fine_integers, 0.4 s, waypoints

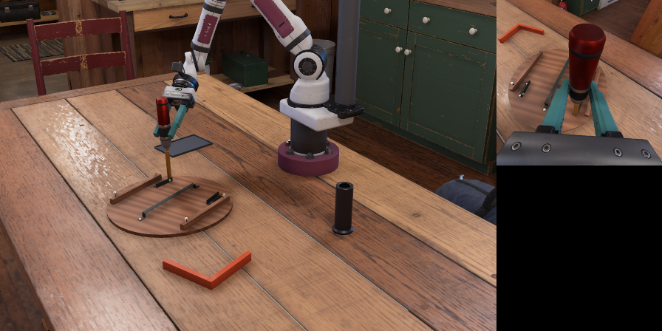R 386 -89 907, 65 54 -54, 63 -78 -2, 30. Camera 964 1347 1509, -45 -79 -41, -86 50 -2
38650,-8920,90705,-23552,-8237,-12812,3039

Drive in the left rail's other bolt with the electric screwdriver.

38677,-8926,90530,-23600,-8301,-12828,5
